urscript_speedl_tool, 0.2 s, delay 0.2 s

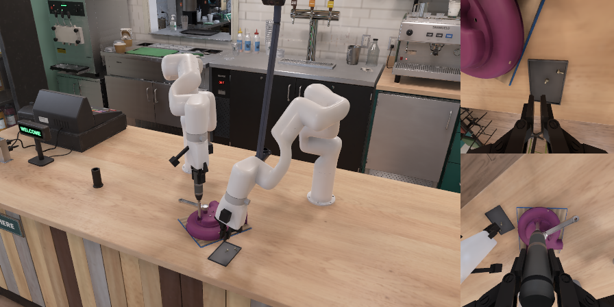R -113 705 1247, 0 100 0, -54 1 84, 32. L -13 873 1125, -22 97 2, 84 20 -51, 10. Camera 962, 0 44 90, 100 0 0

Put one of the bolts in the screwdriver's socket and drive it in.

speedl(in_tool([0.000, 0.000, 0.000, 0.00, 0.00, 0.00]), a=5) # right
rq_move(254) # right
speedl(in_tool([-0.004, 0.001, 0.065, -0.27, -0.01, 0.24]), a=5) # left
rq_move(227) # left
